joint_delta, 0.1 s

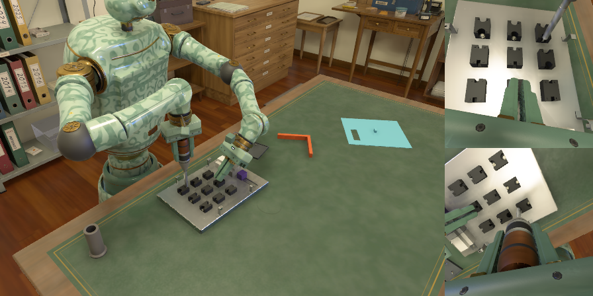R joints 96 49 -80 124 -132 119 68, 431 -194 159, 1 0 -100, -57 -82 0, 38. L joints 87 1 -96 53 -76 75 -102, 514 -117 48, -34 -59 -73, -87 50 0, 5. Torso joints 237. Base. Camera 930 -903 775, -38 73 -57, 89 45 -1

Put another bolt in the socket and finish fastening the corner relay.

R503500500500501503498490 L500500500500499499500502
